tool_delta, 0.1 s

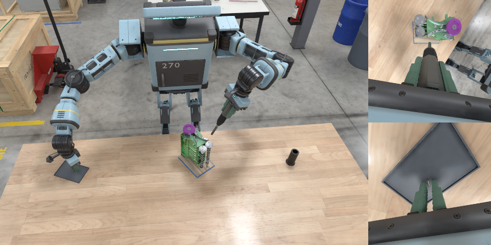R -563 1176 808, 0 100 0, -68 0 73, 11. L 182 831 861, -35 94 3, -40 -17 90, 31. Base. Camera 1191, 0 72 69, 100 0 0

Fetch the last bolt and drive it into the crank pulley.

R500500501500500500501 L543523506498505500469
